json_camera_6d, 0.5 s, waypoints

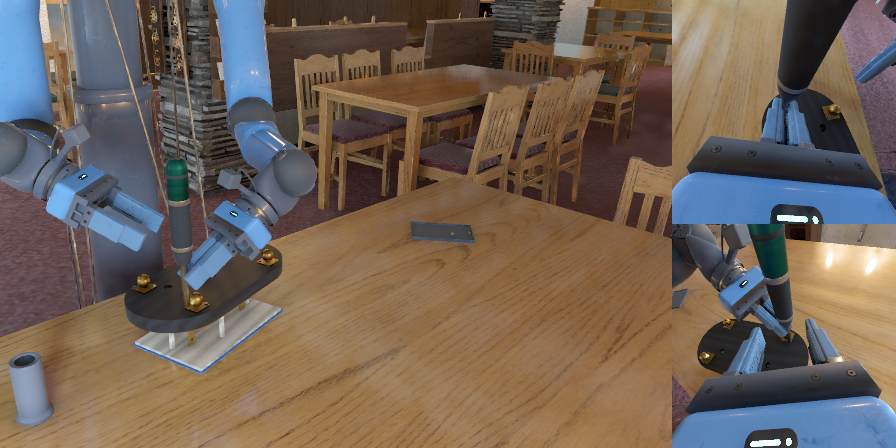R -274 8 870, 86 50 10, -11 37 -92, 58. L -213 77 900, -65 71 -27, -64 -32 70, 9. Base. Camera 573, 3 -92 -38
{"right": {"position": [-0.274, 0.008, 0.870], "rotation": [0.498, -0.782, -0.376, -0.110, 0.373, -0.921], "gripper": 0.058}, "left": {"position": [-0.213, 0.077, 0.900], "rotation": [-0.405, -0.628, -0.664, -0.643, -0.321, 0.696], "gripper": 0.009}, "base": [0.000, 0.000, 0.000]}

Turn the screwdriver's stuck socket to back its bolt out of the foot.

{"right": {"position": [-0.263, 0.012, 0.869], "rotation": [0.497, -0.783, -0.374, -0.107, 0.373, -0.922], "gripper": 0.058}, "left": {"position": [-0.213, 0.078, 0.902], "rotation": [-0.416, -0.628, -0.658, -0.636, -0.316, 0.704], "gripper": 0.000}, "base": [0.000, 0.000, -0.001]}
